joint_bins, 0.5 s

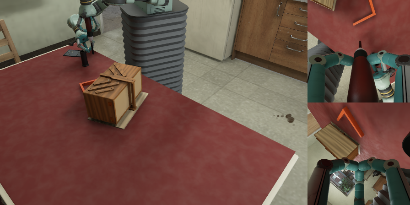R joints 52 25 -66 88 -95 66 -10, 467 63 138, -15 83 -53, -87 -37 -33, 0, tips 0 -8 132, 6 3 132, -6 5 132. L joints 106 36 -98 113 -112 105 52, 449 149 295, 1 2 -100, 99 16 2, 27, tips 0 26 132, 17 -9 131, -17 -9 131. Torso joints 401. Base. Camera 627 1545 835, -29 -74 -61, -93 38 -1

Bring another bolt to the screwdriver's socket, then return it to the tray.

162 144 95 127 101 167 158 0 128 128 128 128 128 128 128 128 128 128 128 128 128 128 128 127 21 128 128 128 128 128 128 128 128 128 128 128 128 128
